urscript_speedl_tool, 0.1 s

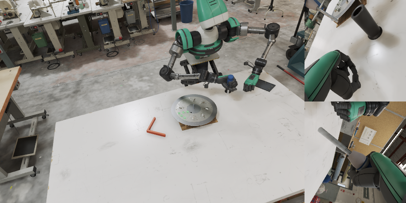R 423 881 1040, 49 29 -82, 87 -9 49, 0, tips 35 64 103, 20 37 69, 6 36 69, -9 32 64, -21 30 62. L 582 1054 1218, 6 99 -10, 79 1 61, 0, tips 18 -39 106, 20 -52 108, 7 -44 68, -10 -41 60, -22 -40 55. Base. Camera 1064, -8 66 75, 99 13 0

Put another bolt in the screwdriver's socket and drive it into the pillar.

speedl(in_tool([0.055, 0.100, 0.181, -0.33, 0.65, 0.62]), a=5) # right
rq_move(255) # right
set_thumb([0.000, 0.000, 0.000]) # right
set_index([0.000, 0.000, 0.000]) # right
set_middle([0.000, 0.000, 0.000]) # right
set_ring([0.000, 0.000, 0.000]) # right
set_little([0.000, 0.000, 0.000]) # right
speedl(in_tool([-0.021, -0.023, -0.002, 0.15, -0.39, 0.75]), a=5) # left
rq_move(255) # left
set_thumb([-0.005, -0.011, -0.007]) # left
set_index([-0.002, 0.010, -0.005]) # left
set_middle([0.000, 0.000, -0.010]) # left
set_ring([-0.003, -0.008, -0.017]) # left
set_little([0.000, 0.000, 0.000]) # left
set_base([0.000, 0.000, 0.00])
